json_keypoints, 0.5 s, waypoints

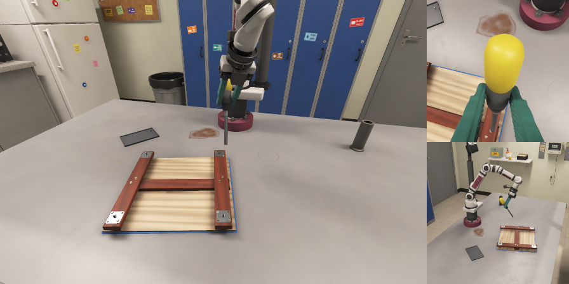R 324 29 230, -36 -31 -88, -43 89 -14, 29. Camera 867 158 434, -81 -26 -52, -29 96 -2
{"arm": {"points": [366.5, 65.9, 336.1, 334.5, 7.0, 233.5, 313.1, 51.1, 226.8]}}

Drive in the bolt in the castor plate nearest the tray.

{"arm": {"points": [413.7, -87.7, 294.2, 372.9, -169.6, 215.9, 357.9, -156.8, 212.9]}}
